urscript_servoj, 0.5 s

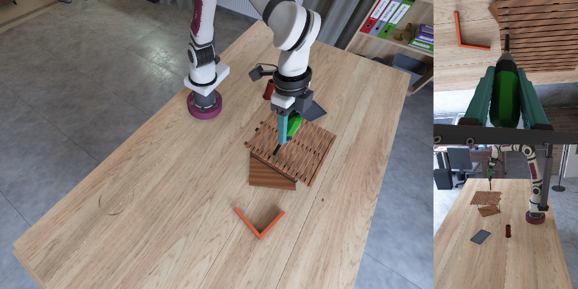R joints 26 12 89 -14 75 -39, 406 -168 321, 29 -1 -96, 18 98 4, 31. Camera 410 -489 725, -28 41 -87, 82 57 0
servoj([0.4550, 0.2136, 1.5467, -0.2413, 1.3121, -0.6780])
rq_move(157)

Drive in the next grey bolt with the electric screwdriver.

servoj([0.4220, 0.2023, 1.5585, -0.2771, 1.2920, -0.6294])
rq_move(254)
